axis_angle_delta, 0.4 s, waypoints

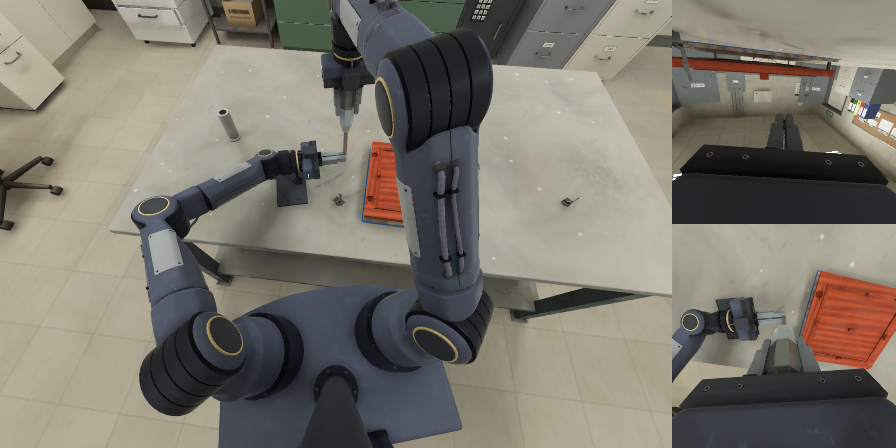R 560 -120 261, -1 0 -100, -2 -100 0, 34. L 560 -112 92, -2 -100 0, 100 -2 0, 2. Base. Camera 37 -10 689, 45 -7 -89, -16 -99 0

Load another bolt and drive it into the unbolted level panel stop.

right position: -0.1 0.0 0.3; rotation: -0.28 -0.88 -0.38 0.2; gripper: 0.1
left position: 0.0 0.0 0.2; rotation: -0.95 0.31 -0.02 0.3; gripper: 0.0
base: 0.0 0.0 0.0
